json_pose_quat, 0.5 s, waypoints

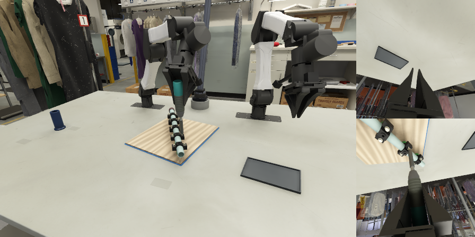R 419 48 176, 64 -3 -77, 4 100 -1, 31. L 313 402 128, 40 14 -91, -31 95 0, 12. Camera 971 268 381, -84 -35 -41, -37 93 -4
{"right": {"position": [0.419, 0.048, 0.176], "rotation": [0.339, 0.016, 0.940, -0.010], "gripper": 0.031}, "left": {"position": [0.313, 0.402, 0.128], "rotation": [0.214, -0.155, 0.964, 0.036], "gripper": 0.012}}

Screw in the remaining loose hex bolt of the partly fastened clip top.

{"right": {"gripper": 0.021}, "left": {"rotation": [0.214, -0.155, 0.964, 0.035], "gripper": 0.013}}
